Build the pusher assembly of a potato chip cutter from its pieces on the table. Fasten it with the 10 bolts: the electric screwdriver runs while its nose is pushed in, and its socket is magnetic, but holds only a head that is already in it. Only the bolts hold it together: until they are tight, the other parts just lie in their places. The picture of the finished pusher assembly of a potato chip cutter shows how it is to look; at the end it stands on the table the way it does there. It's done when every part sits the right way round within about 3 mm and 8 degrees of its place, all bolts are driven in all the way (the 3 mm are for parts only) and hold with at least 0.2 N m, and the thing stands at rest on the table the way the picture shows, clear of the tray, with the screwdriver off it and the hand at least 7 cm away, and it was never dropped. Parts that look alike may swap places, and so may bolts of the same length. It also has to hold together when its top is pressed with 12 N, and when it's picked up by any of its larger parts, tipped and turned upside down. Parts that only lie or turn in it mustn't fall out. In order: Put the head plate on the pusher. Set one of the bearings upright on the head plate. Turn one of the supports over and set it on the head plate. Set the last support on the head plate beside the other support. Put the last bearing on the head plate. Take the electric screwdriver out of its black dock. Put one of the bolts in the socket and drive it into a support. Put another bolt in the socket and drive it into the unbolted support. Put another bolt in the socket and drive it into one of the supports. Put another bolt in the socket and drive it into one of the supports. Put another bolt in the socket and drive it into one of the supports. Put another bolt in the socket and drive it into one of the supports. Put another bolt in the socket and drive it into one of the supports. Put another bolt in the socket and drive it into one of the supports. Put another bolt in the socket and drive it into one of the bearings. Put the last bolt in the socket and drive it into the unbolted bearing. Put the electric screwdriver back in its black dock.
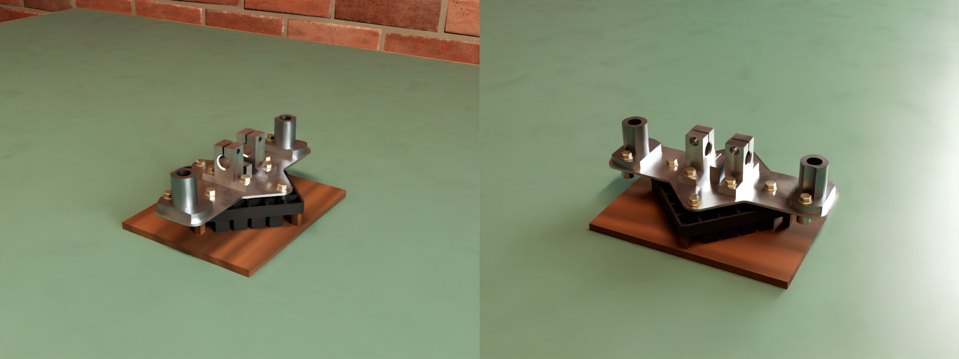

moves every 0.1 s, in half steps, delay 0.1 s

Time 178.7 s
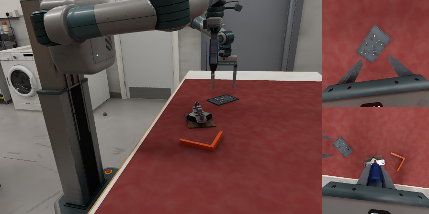C522 R553555496500600500472500404034e506501426 L583608573499600500404499527100e530511634

hold
hold
hold
hold
R498496498
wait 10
L498498498500502498460
L498498496502504498460
L500498490504506498460
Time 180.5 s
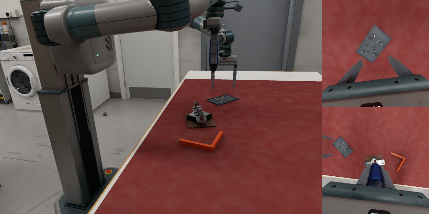C522 R553555496500600500472500404034e506501427 L583608573500600500404500528083e530511634

L505498478508516496488
L511500464512526492500
L515508450518536488500
L516514444522542487500
L515522446520540489500
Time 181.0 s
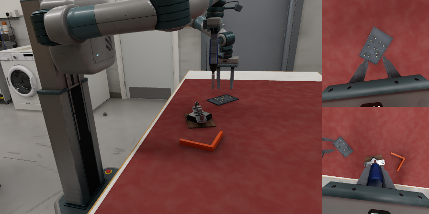C522 R553555496500600500472500404034e506501427 L585609566506600508410502544056e536511624

L513524456518532492500
L507520472512522496500
L502512484506512498500
L498504492502506498500
L498500496
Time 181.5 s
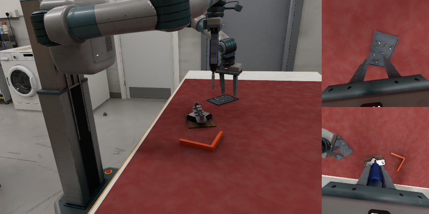C522 R553555496500600500472500404034e507501427 L588614559512598516421500561056e539513615

hold
hold
hold
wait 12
L498498500500500500460
L498500500500500500460
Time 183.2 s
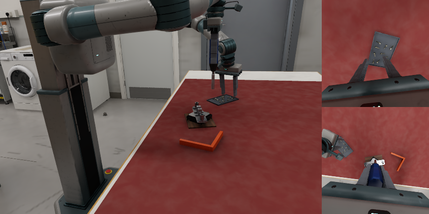C522 R553555496500600500472500404034e507501427 L588614559513598516421500562054e540513615

L498504500500500500470
L498512498e506506486
L498518498
L498522498
L498518498
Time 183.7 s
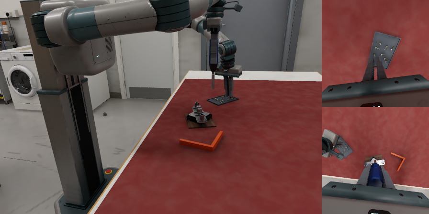C522 R553555496500600500472500404034e506502427 L588617559513598516422500562009e540514614

L498514500
L498508500
L498504500
L496504498
L496504498
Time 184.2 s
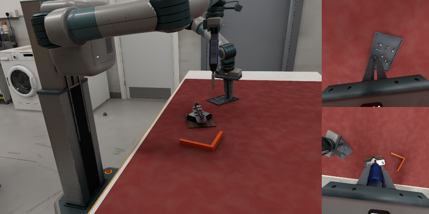C522 R553555496500600500472500404034e506502427 L588620559513598516421500562009e540516613

L498504498
L498502500
L498502500
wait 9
L498500500
L498500500502500500491
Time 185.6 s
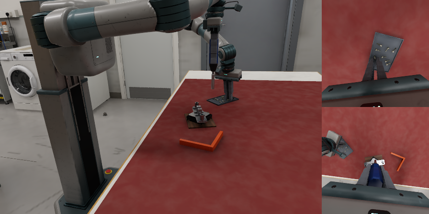C522 R553555496500600500472500404034e507502427 L588621558513598516421500562009e540516613

hold
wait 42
L498498500
L498496500
L496492498498500500500
L492480496494498500500
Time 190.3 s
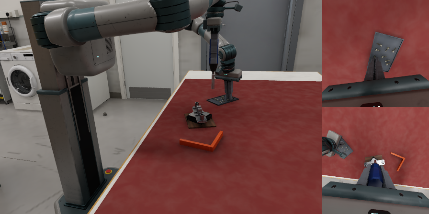C522 R553555496500600500472500404034e506502427 L588621558513598517422500562003e540516613

L486468490486496504500
L477456481474494509500
L467452471460490513500
L459450463450488517500
L453454461443486522500
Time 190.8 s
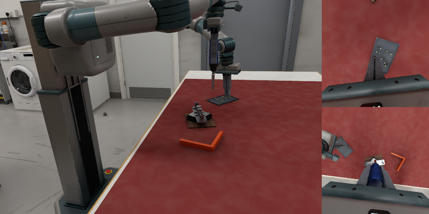C522 R553555496500600500472500404034e506502427 L582611553504600491417508555003e536515624

L451460457439486526500e460526571
L451468455439484528500
R498496502 L451478455439484528500
R500500508 L451484455439484530500
R505502530 L453482457439486532500
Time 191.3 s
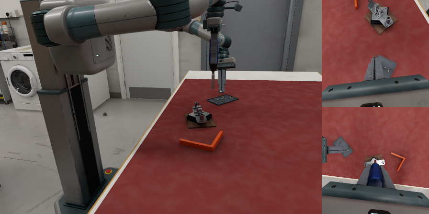C522 R553555497500600500472500404034e507501427 L572606544489586451410512541003e526523639

R511506554 L453478459439488532500
R520512579 L453474461441488534500
R527516599 L453472465443490534500
R529518609 L459470469449492529500
R527518611 L465474473457494525500
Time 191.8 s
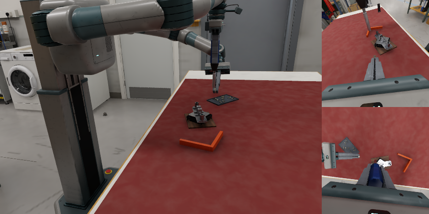C522 R559559515499600499472499404034e511502445 L563601536477553418405504529003e518537645

R523516597 L475480481470496517500
R518512582502498498500 L484488486482498510500e492538496
R513506554
R507500530
R500496512
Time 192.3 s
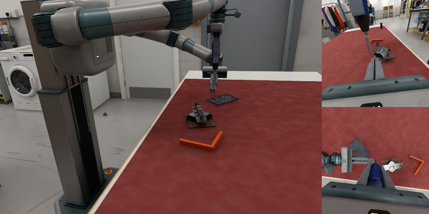C522 R563562532499600500473500404034e513504463 L560598534475538411404500527003e515544646

hold
R496496500
hold
hold
hold
